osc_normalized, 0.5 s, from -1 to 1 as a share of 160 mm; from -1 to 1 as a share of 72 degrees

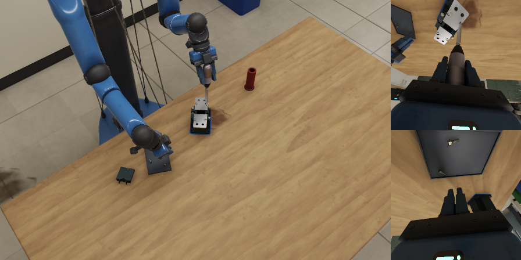R 533 -142 70, -2 45 -90, -96 24 14, 8. L 468 116 253, 46 -12 -88, 26 96 0, 39. Base. Camera 1242 -577 1359, -45 37 -81, 64 77 -1

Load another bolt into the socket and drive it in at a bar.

[0.037, -0.046, -0.097, -0.124, -0.098, 0.372, 0.88, 0.000, 0.000, 0.000, 0.000, 0.000, 0.000, 0.98, 0.000, 0.000, 0.000]
